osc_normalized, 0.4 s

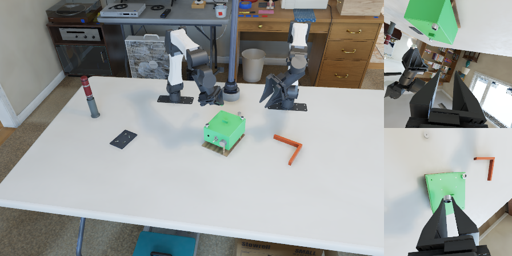R 320 -22 182, 3 41 -91, 26 88 40, 17. L 342 165 208, 53 -74 -41, 75 63 -17, 32. Camera 1448 96 979, -75 -17 -64, -18 98 -5

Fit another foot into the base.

[-0.170, 0.007, -0.162, -0.417, -0.549, 0.169, 0.59, -0.004, 0.205, -0.036, 0.259, -0.121, -0.144, 0.14]
